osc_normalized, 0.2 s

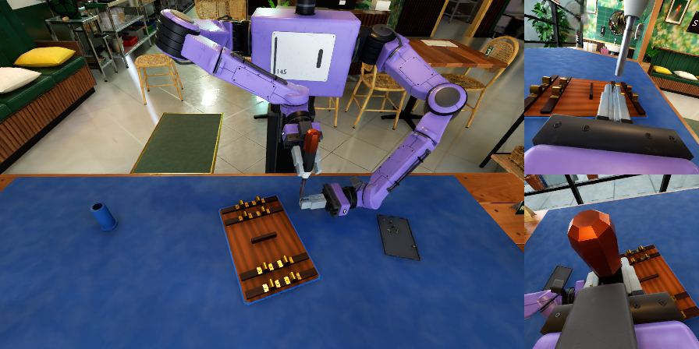R 516 28 230, 84 23 -49, 26 -97 0, 35. L 503 37 86, 25 -97 0, -97 -25 0, 3. Base. Camera 989 -58 634, -74 -5 -68, -9 100 2

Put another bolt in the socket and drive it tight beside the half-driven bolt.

[0.000, 0.000, 0.000, 0.000, 0.000, 0.000, 0.45, 0.002, -0.004, 0.004, 0.000, 0.000, 0.000, 0.88, 0.000, 0.000, 0.000]
